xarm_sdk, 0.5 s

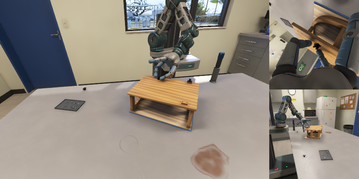R 438 -237 151, 36 -68 -64, 88 47 0, 28, tips 0 -23 157, 122 0 140, 0 24 158, -123 0 139. Base. Camera 1072 -433 448, -86 7 -51, 10 99 -4
arm.set_servo_cartesian([438.3, -237.4, 151.4, 180.0, 50.3, 118.1])
arm.set_gripper_position(148)
arm.move_thumb(0.0, -23.4, 157.4)
arm.move_index(122.2, 0.0, 139.7)
arm.move_middle(0.0, 23.5, 157.7)
arm.move_ring(-123.0, 0.0, 139.1)
base.move(0.0, 0.0, 0.0)

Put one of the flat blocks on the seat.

arm.set_servo_cartesian([436.7, -234.5, 156.9, 179.9, 50.3, 118.0])
arm.move_thumb(0.0, -23.9, 157.4)
arm.move_index(124.1, 0.0, 138.1)
arm.move_middle(0.0, 23.7, 157.7)
arm.move_ring(-123.9, 0.0, 138.2)
base.move(-0.2, 0.0, 0.0)
